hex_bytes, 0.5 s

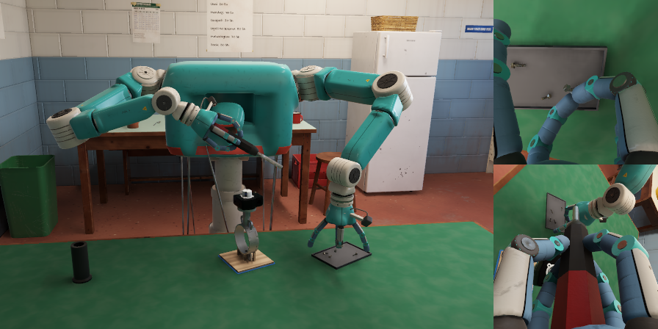R -27 260 1179, 87 50 2, 10 -13 -99, 21, tips 0 -17 123, 18 0 122, 0 17 123, -16 0 123. L 258 537 1107, 0 100 2, -14 2 -99, 0, tips 0 5 111, 76 0 122, 0 -5 111, -75 0 122. Base. Camera 587, 0 27 96, 100 -1 0

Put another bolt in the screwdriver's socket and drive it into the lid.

7FD8007FB800800800F378008008008008008008008008008008008007907BD6BFA127D9415FFF800800800800800800800800800800800800800800800
